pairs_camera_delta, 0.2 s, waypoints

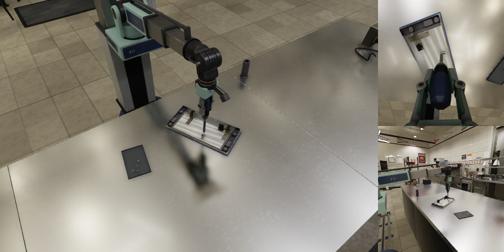R 67 -69 1010, 1 68 74, -72 51 -46, 30. Base. Camera 1647, -1 -67 -74

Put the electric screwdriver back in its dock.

position x=+26 y=-45 z=+19 rotation rx=+0.0 ry=+0.5 rz=+0.2 grip=-29
